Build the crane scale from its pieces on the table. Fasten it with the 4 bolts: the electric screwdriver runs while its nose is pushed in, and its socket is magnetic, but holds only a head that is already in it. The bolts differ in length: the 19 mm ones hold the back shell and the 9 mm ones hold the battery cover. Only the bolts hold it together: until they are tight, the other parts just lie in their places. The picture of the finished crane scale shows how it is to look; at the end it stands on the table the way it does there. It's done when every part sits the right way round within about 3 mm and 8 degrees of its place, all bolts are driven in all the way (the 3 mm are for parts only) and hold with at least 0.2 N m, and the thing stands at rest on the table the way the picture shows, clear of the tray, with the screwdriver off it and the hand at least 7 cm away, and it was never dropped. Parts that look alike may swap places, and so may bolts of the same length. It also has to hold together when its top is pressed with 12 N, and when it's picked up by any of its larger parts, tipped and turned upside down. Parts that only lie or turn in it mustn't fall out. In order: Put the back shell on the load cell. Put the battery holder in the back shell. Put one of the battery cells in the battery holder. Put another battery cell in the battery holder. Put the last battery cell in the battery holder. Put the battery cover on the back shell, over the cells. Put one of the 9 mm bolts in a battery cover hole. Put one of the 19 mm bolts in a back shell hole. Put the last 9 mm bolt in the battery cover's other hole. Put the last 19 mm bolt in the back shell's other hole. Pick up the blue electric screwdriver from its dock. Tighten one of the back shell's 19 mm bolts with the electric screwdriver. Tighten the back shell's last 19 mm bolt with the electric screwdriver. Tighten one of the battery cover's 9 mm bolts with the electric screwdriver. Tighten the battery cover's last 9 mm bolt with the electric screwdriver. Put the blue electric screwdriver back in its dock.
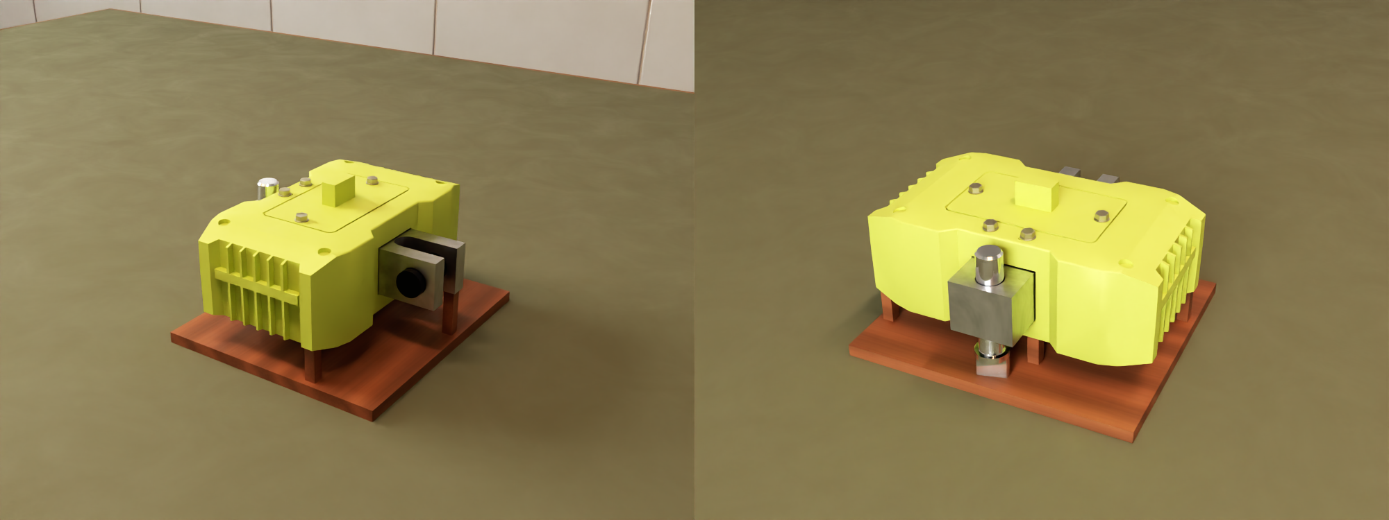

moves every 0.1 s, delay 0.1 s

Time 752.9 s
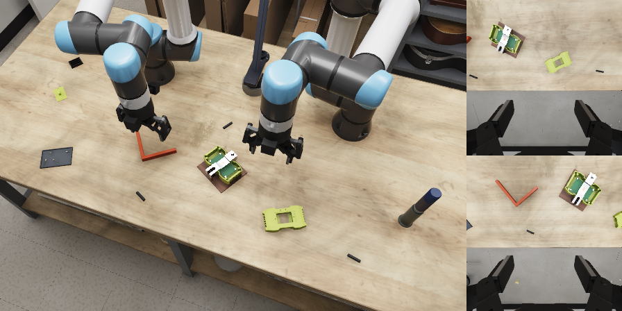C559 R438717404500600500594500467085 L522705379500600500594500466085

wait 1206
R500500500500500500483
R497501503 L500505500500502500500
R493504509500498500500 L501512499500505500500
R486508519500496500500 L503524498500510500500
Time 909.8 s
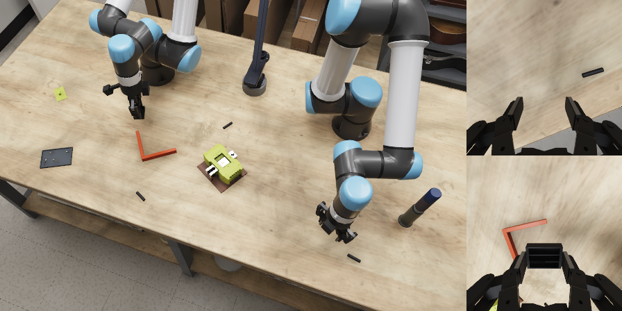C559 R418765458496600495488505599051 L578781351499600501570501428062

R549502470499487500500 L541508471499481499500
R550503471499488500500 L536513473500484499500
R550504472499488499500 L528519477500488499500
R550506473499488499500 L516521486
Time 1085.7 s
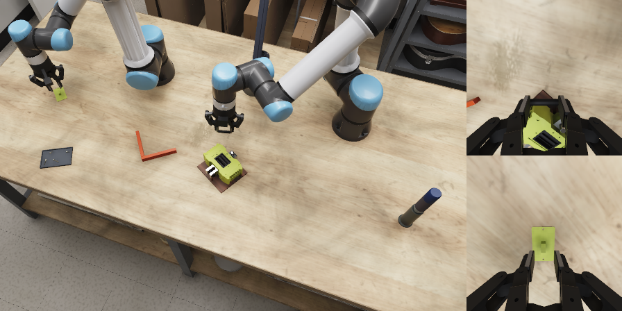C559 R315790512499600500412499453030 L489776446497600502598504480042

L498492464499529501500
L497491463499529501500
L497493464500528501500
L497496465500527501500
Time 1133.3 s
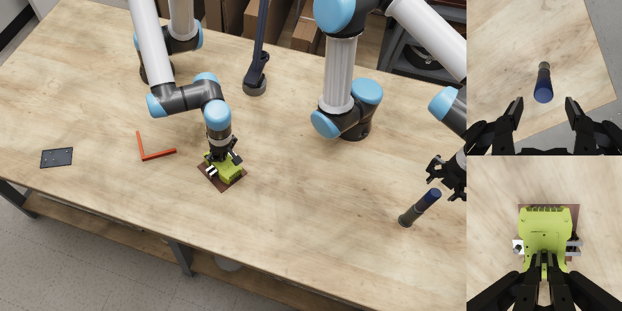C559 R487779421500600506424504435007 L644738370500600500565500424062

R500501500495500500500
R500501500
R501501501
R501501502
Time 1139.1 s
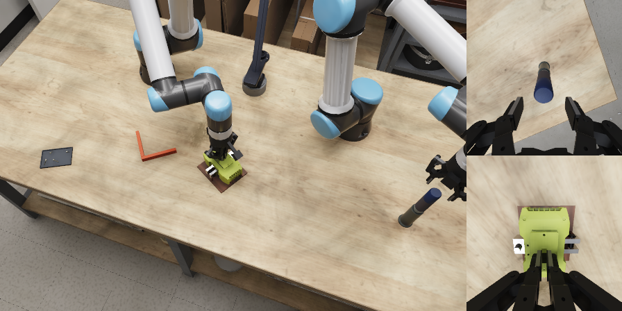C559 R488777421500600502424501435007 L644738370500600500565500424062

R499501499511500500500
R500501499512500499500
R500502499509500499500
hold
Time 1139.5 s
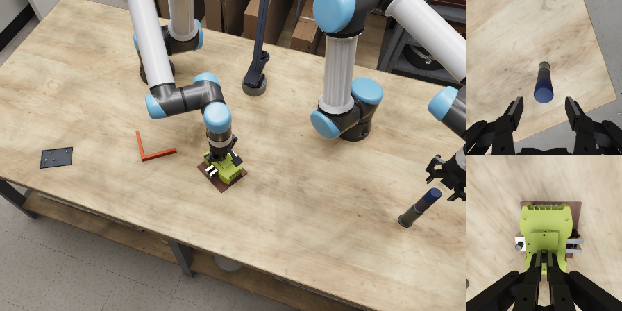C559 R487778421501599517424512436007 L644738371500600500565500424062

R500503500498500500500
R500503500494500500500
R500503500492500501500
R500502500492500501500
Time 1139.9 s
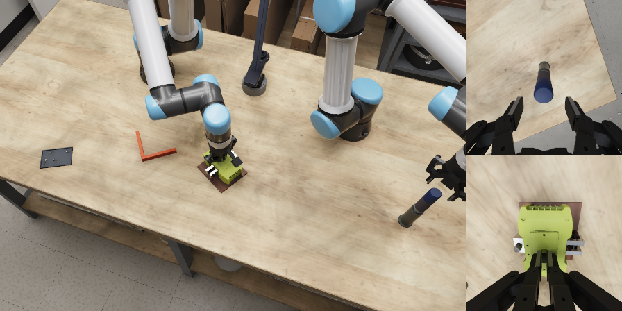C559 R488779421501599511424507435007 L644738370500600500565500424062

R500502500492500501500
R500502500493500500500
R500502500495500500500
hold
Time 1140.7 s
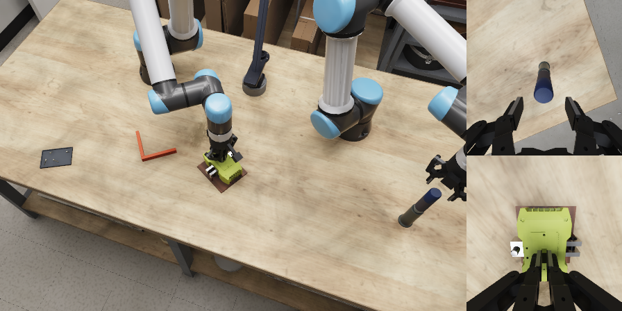C559 R488780421500600500424500435007 L644738371500600500565500424062

hold
hold
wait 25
R500498500
R500495500
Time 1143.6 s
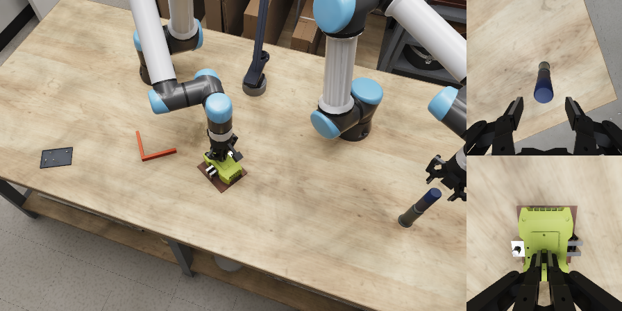C559 R488779421500600501424500435007 L644738370500600500565500424062

R500493500
R500494500
hold
hold
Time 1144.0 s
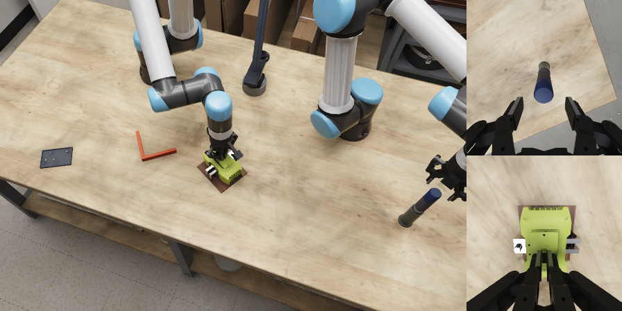C559 R488777421500600501424500435007 L644738371500600500565500424062

R500499500
hold
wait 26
R499501499504500500500
R499501498509499500500
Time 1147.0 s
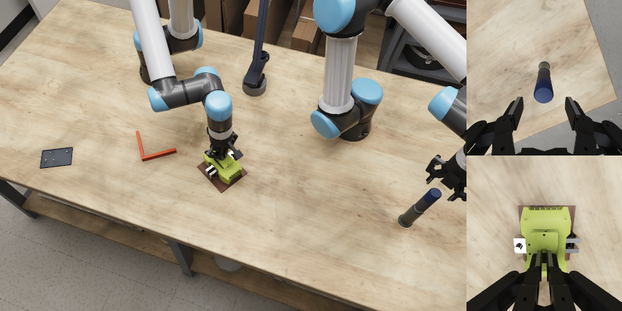C559 R488777421500600503424502435007 L644738370500600500565500424062

R499501497511499499500
R499502497511500499500
R499502498507500500500
R499503500
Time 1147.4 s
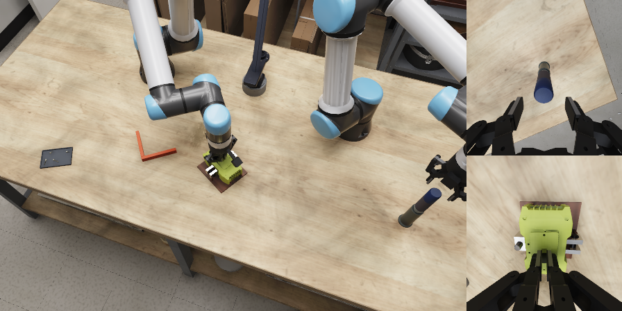C559 R487778420500599517425511435007 L644738371500600500565500424062

R500502500497500500500
R500503500493500500500
R500503500491500500500
R500502500492500501500
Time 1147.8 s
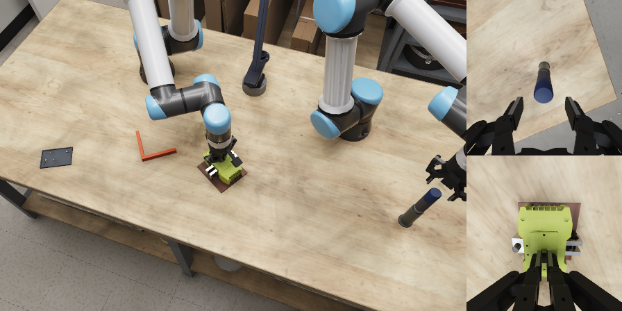C559 R487779420500600509425506434007 L644738370500600500565500424062

R500502500493500501500
R500502500493500500500
R500502500
hold
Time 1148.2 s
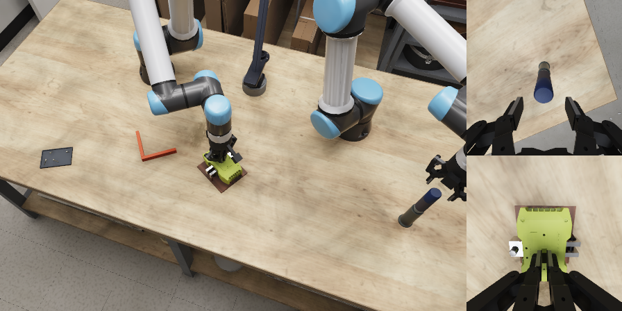C559 R487780420500600500425500434007 L644738371500600500565500424062

R501501501
R502501503
R502501503
hold
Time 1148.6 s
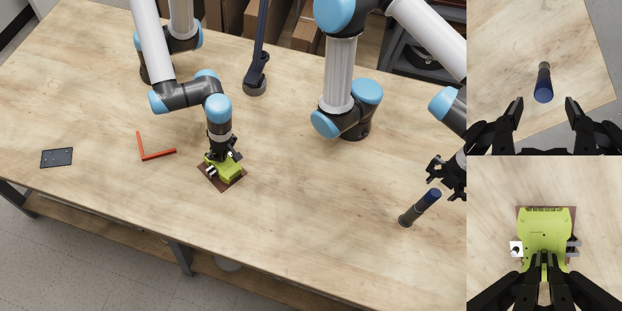C559 R488780421500600500425500434007 L644738371500600500565500424062

hold
R500500500500500500500
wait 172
R501500501
hold
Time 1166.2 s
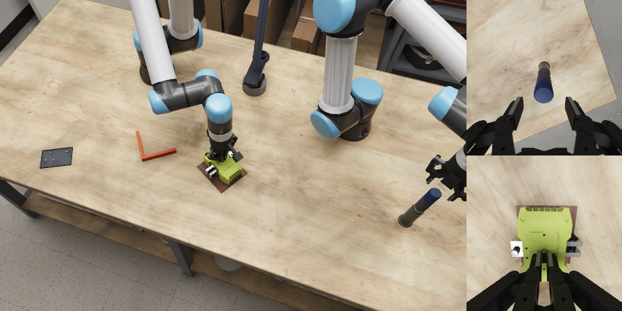C559 R488780421500600500425500434007 L644738371500600500565500424062

hold
hold
hold
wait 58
R500500500500500500515
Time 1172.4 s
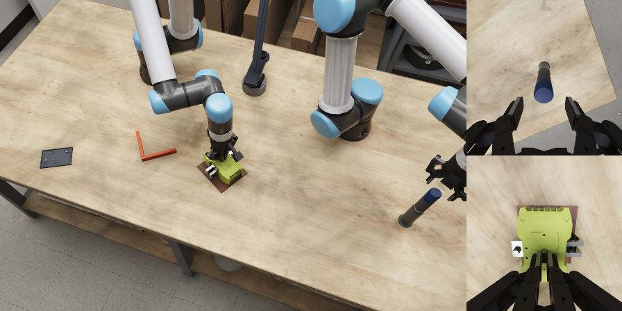C559 R488780421500600500425500434007 L644738371500600500565500424062

R500500500500500500509
hold
hold
hold
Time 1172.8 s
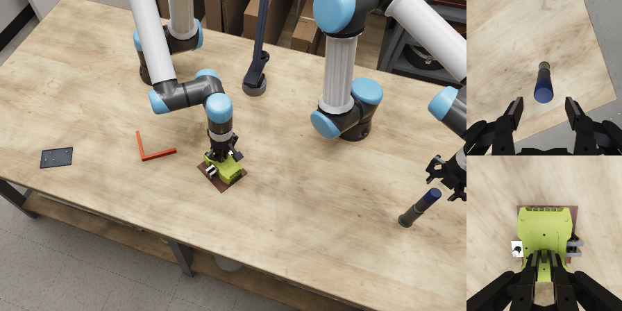C559 R488780421500600500425500434016 L644738371500600500565500424062

R500496500
R500489500
R499480501500501500500
R497473501500504500500
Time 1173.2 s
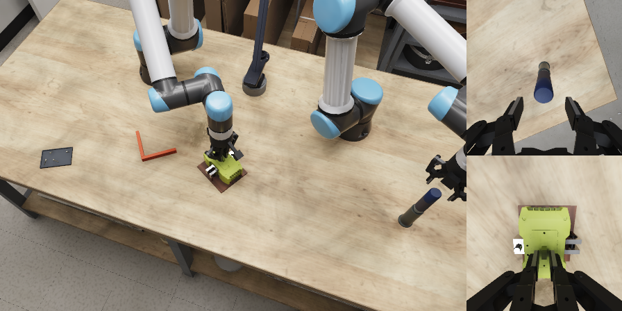C559 R488775422500600500424500435016 L644738370500600500565500424062

R488476501500506500500
R475487501500507500500
R461496502500508500500
R452499504500509500500
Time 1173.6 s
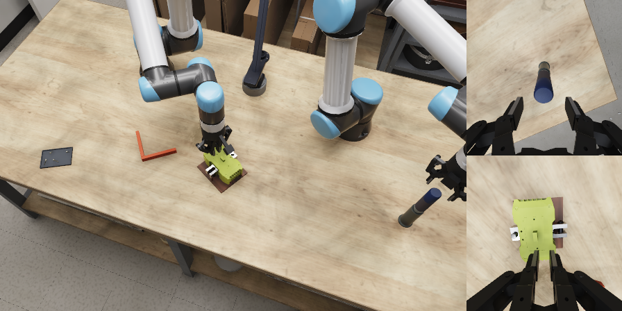C559 R477769422500600500418500443016 L644738371500600500565500424062

R449500505500510500500
R448501504501511501500
R447501504501511501500
R447501504500511501500
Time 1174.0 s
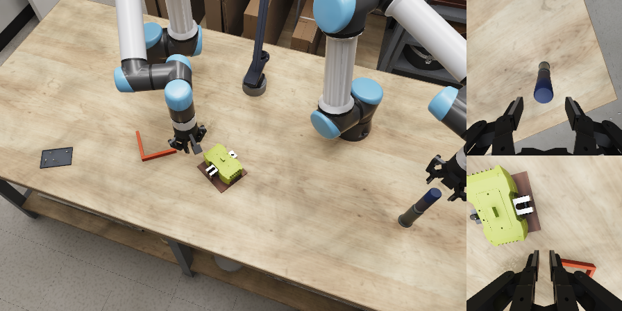C559 R455769424500600500410501457016 L644738371500600500565501424062

R447500504500511501500
R446499505500511501500
R446499505500510501500
R448501504500510501500
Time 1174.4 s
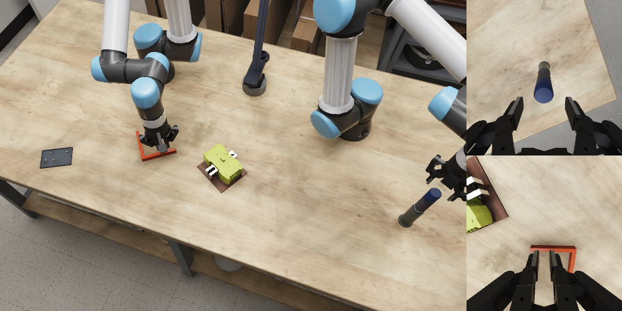C559 R432769427501600500404500472016 L644738371500600500565500424062

R448503505501511501500
R446502506501511501500
R446502505500510501500
R447504504500510501500
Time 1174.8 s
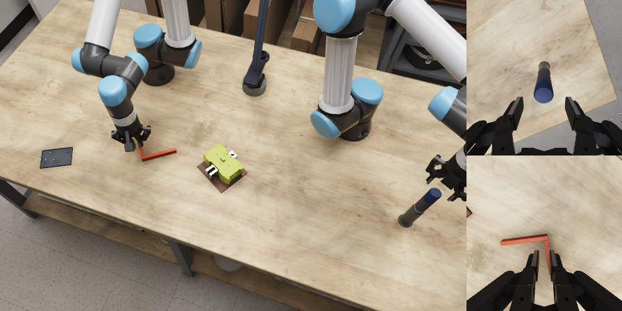C559 R409770429501600500401501487016 L644738371500600500565500424062

R448505504500511501500
R447506503500511501500
R446507504501511501500
R448508505501510501500
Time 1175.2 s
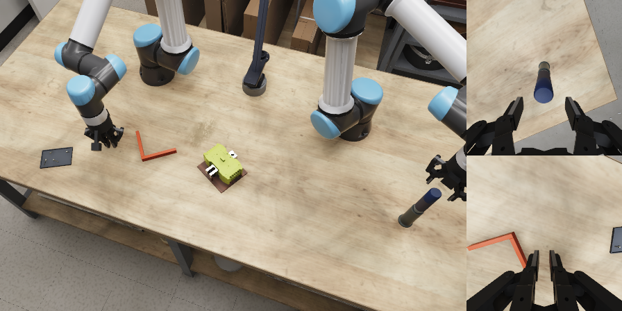C559 R386772431501600500400501504016 L644738371500600500565500424062

R447509505500510501500
R446510505500511501500
R448509504500511501500
R448508504500511502500
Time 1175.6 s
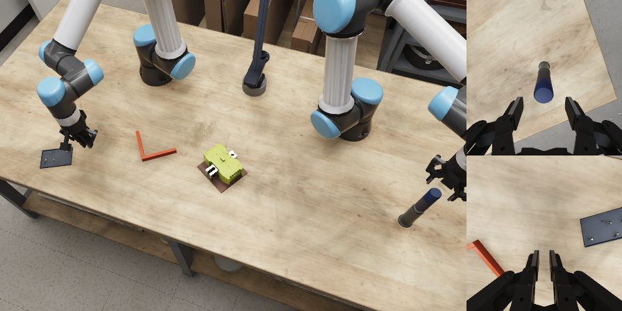C559 R363776433501600500402501520016 L644738371500600500565500424062

R448509505500511501500
R448510504500510501500
R448511505500510501500
R448510505500510501500
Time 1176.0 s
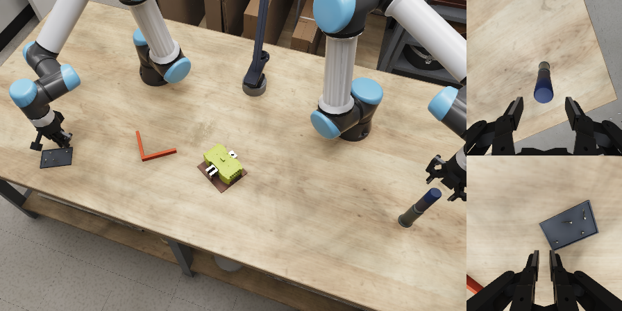C559 R340780436500600500406500535016 L644738370500600500565500424062

R452513504500509501500
R462518503500507501500
R476521502500505501500
R490519500
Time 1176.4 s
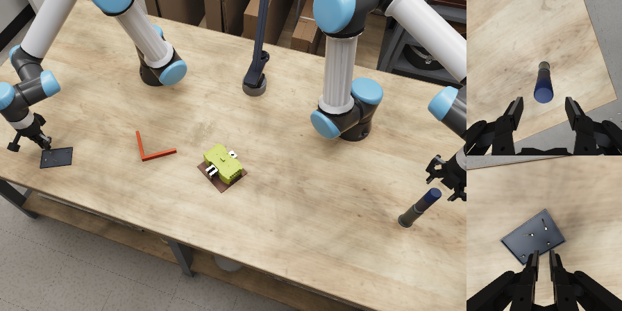C559 R323788437500600500411500545016 L644738371500600500565500424062

R499512500
hold
hold
hold
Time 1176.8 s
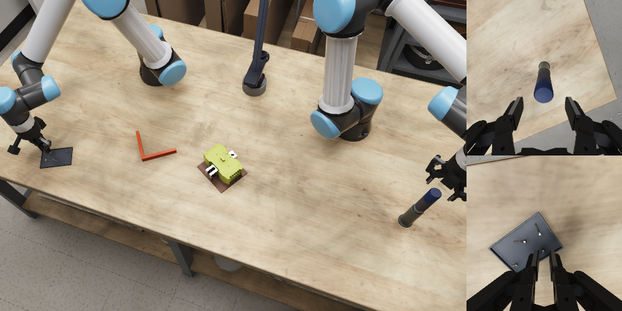C559 R323791438500600500411500545016 L644738370500600500565500424062

R500500499
hold
R500500500
hold
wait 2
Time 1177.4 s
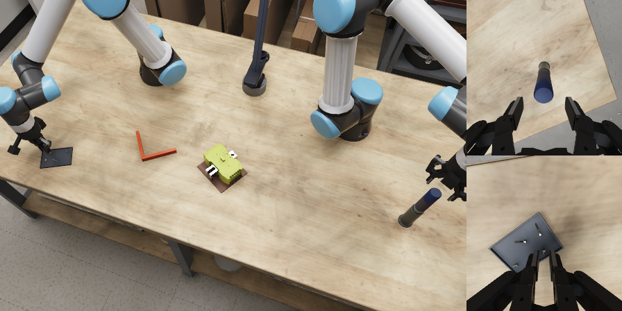C559 R323791437500600500411500545016 L644738371500600500565500424062

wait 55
R500500500500500500496
R500503500
R500506499
R501510499
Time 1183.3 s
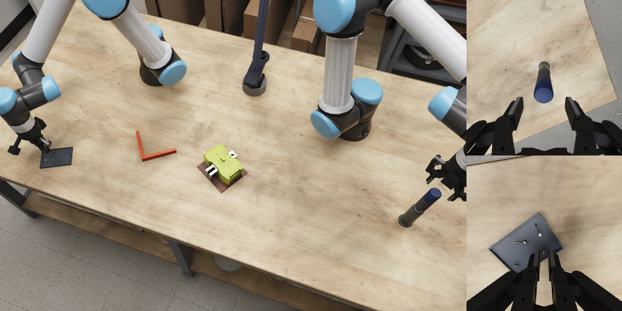C559 R323792437500600500411500545012 L644738371500600500565500424062

R501513499500501500500
R500514499
R500511499
R500507500
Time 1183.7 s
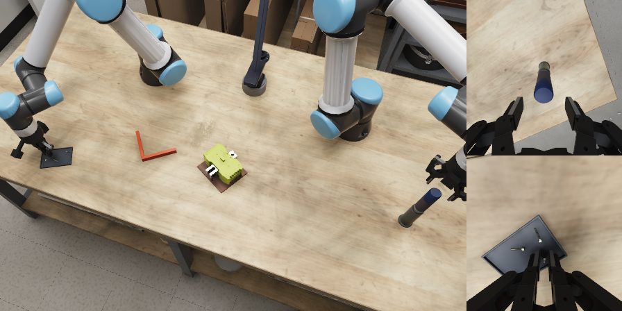C559 R323797437500600500411500546012 L644738371500600500565500424062

hold
hold
R500501500500500500497
R500501500500500500497
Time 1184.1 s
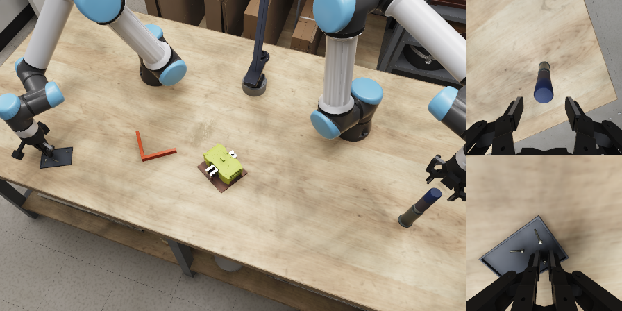C559 R323798437500600500411500546009 L644738371500600500565500424062

hold
hold
R500500500
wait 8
R500500500500500500492
hold
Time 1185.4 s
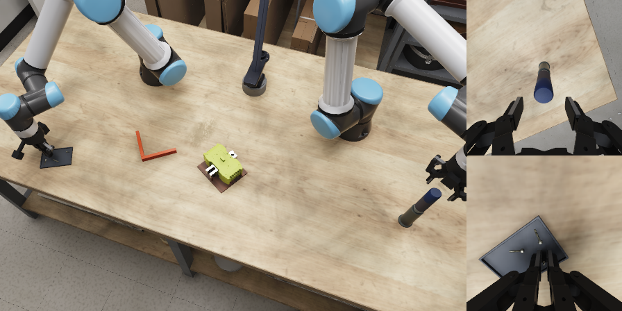C559 R323798437500600500411500546008 L644738371500600500565500424062

hold
hold
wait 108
R500499500
R500493500
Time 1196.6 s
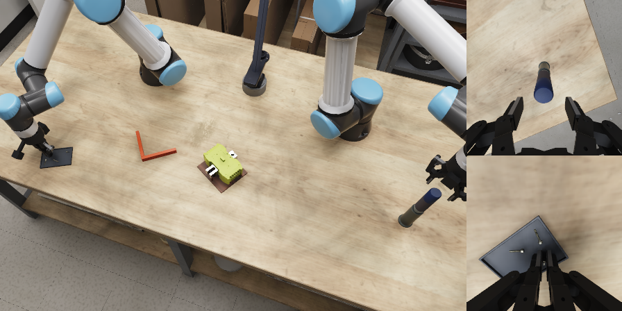C559 R323797437500600500411500546006 L644738371500600500565500424062

R500485500500499499500
R503476500499493497500
R508472499498486493500
R522475496498481491500
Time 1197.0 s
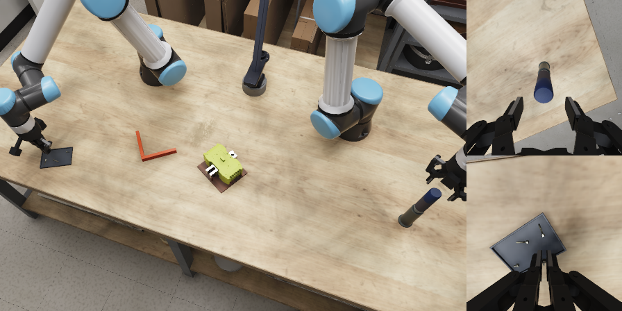C559 R324788437504600499407504536006 L644738371500600500565500424062

R538484495498478489500
R548488493497476488500
R551490494497475486500 L500500500
R554490493496473485500
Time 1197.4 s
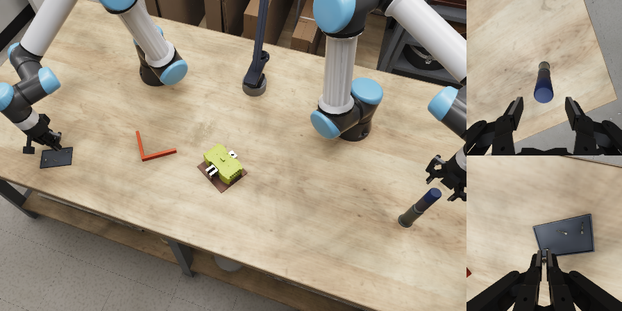C559 R343782434521598499402521502006 L644738370500600500565500424062

R554490493495473485500
R554490493494475485500
R555490492494475485500
R554491493493476485500
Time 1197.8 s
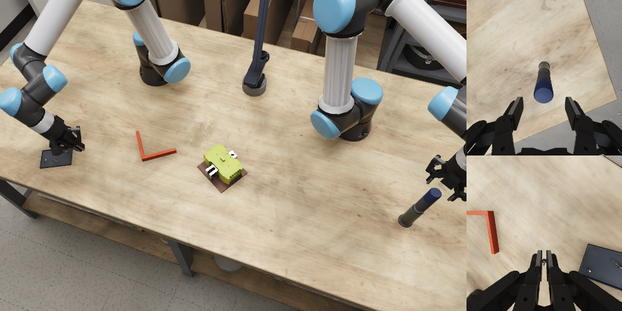C559 R367778431540592503415538463006 L644738371500600500565500424062

R555492493493476484500
R555492493493477484500
R555492493493478484500
R556492494492479484500
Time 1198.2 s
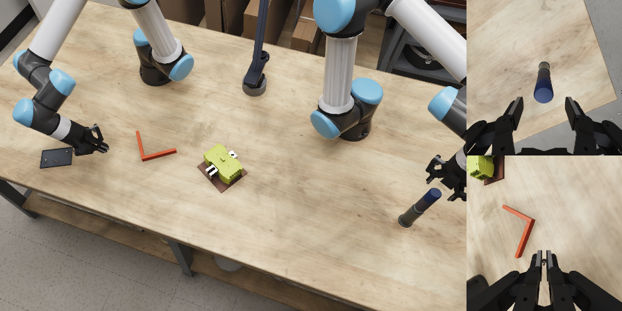C559 R390774428557582511443548433006 L644738371500600500565500424062

R556493494491481484500
R556494494491481484500
R555494494491482483500
R555495493491483483500
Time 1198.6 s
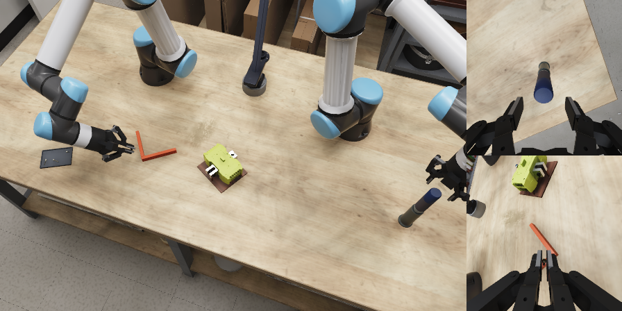C559 R415771425569569519476547415006 L644738370500600500565500424062

R554498492491485484500
R554499492491485484500
R556499493491486483500
R556499493491488483500
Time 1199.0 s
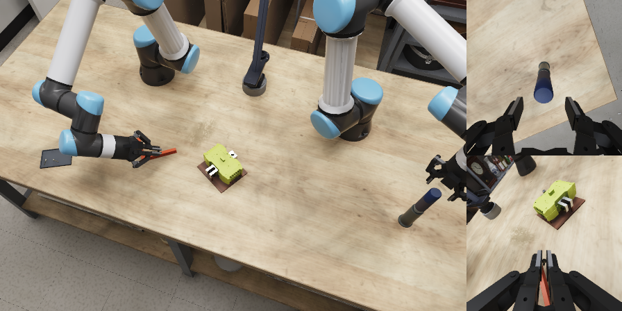C559 R438770422579555528507536407006 L644738370500600500565500424062

R556500493491489484500
R556500493490489484500
R556500493490490484500
R555501493491492484500
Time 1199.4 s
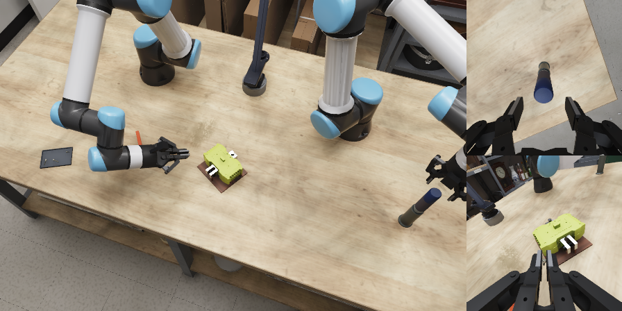C559 R463770419584541535530518406006 L644738370500600500565500424062

R553502493492493484500
R552503493492493485500
R549505493492494486500
R538510495494496490500
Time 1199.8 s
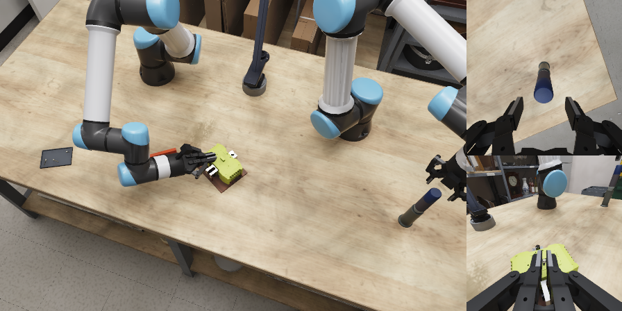C559 R485771415587528540542499409006 L644738370500600500565500424062

R524516498497498494500
R511518499
R504516500 L500500500
R500509500
